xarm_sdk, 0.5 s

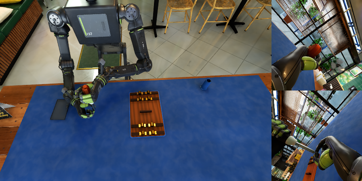R 539 -5 123, 7 99 7, 100 -7 0, 0, tips 18 39 106, 20 52 108, 6 45 64, -10 42 57, -22 41 52. L 553 -54 305, 42 -90 15, -90 -43 -10, 0, tips 35 -64 102, 20 -37 68, 5 -36 68, -9 -32 64, -22 -30 61. Base. Camera 860 225 824, -53 0 -85, 4 100 -2
right.set_servo_cartesian([538.6, -5.1, 123.4, -0.1, -85.9, -93.8])
right.set_gripper_position(0)
right.move_thumb(18.3, 39.3, 106.0)
right.move_index(19.8, 51.7, 107.9)
right.move_middle(6.3, 44.8, 64.0)
right.move_ring(-9.8, 42.4, 56.7)
right.move_little(-21.7, 41.1, 51.8)
left.set_servo_cartesian([552.8, -53.8, 304.8, -34.2, -79.8, 149.5])
left.set_gripper_position(0)
left.move_thumb(35.0, -64.0, 102.3)
left.move_index(20.0, -37.4, 67.9)
left.move_middle(5.5, -36.0, 67.9)
left.move_ring(-9.2, -32.1, 63.6)
left.move_little(-21.7, -30.5, 61.4)
base.move(0.0, 0.0, 0.0)

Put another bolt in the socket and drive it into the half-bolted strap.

right.set_servo_cartesian([538.7, -5.3, 123.6, -0.1, -85.9, -93.9])
right.set_gripper_position(1)
right.move_thumb(18.4, 43.0, 103.9)
right.move_index(20.2, 48.7, 105.7)
right.move_middle(6.4, 44.9, 64.0)
right.move_ring(-9.9, 42.6, 56.4)
right.move_little(-21.4, 41.0, 52.2)
left.set_servo_cartesian([556.1, -54.1, 304.7, -33.1, -80.4, 151.3])
left.move_thumb(34.6, -65.7, 101.5)
left.move_index(21.4, -47.5, 57.1)
left.move_middle(5.3, -46.1, 58.1)
left.move_ring(-11.1, -43.1, 52.7)
left.move_little(-21.9, -40.4, 46.5)
base.move(0.0, 0.1, 0.0)
